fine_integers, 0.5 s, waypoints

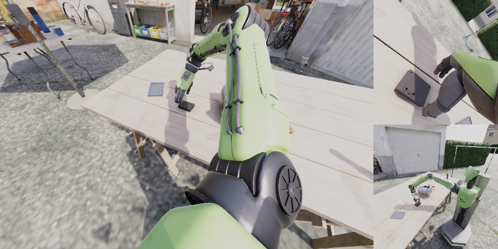R 484 -454 67, 22 0 -98, -19 98 -4, 76, tips 15 1 124, 23 93 125, 6 92 125, -10 40 66. Base. Head -48 50. Camera 102 -58 488, 43 -48 -77, -74 -67 0
48361,-45392,6660,-2786,29097,-241,7630,1518,117,12442,2334,9251,12507,642,9242,12516,-984,4038,6601,0,0,0,-8376,8709

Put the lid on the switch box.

48341,-45403,5773,-2788,29106,-200,7604,1519,100,12439,2332,9268,12506,636,9241,12517,-982,4038,6611,-6,0,0,-8361,8719
